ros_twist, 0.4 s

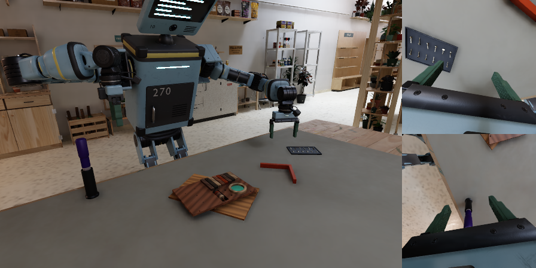R 338 -331 282, 0 0 -100, 100 -7 0, 85. L 468 426 98, 0 0 -100, -51 -86 0, 109. Base. Camera 1143 -503 472, -80 52 -31, 55 83 -3

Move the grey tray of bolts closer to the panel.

right_twist: {linear: {x: 0.000, y: 0.000, z: 0.000}, angular: {x: 0.00, y: 0.00, z: 0.00}}
right_gripper: {position: 0.085}
left_twist: {linear: {x: 0.035, y: 0.073, z: -0.012}, angular: {x: -0.01, y: 0.01, z: 0.98}}
left_gripper: {position: 0.109}
cmd_vel: {linear: {x: 0.000, y: 0.000}, angular: {z: 0.000}}
